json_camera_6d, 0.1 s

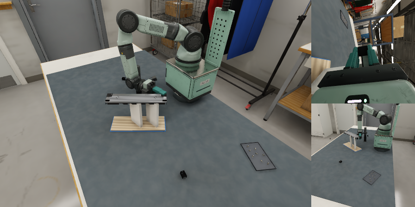R 40 -41 894, 77 41 -49, 0 -77 -64, 28. Camera 1482, 0 -76 -65
{"arm": {"position": [0.040, -0.041, 0.894], "rotation": [0.639, -0.492, 0.591, -0.002, -0.770, -0.638], "gripper": 0.028}}

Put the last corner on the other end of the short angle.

{"arm": {"position": [0.040, -0.039, 0.895], "rotation": [0.643, -0.493, 0.586, -0.004, -0.767, -0.641], "gripper": 0.025}}
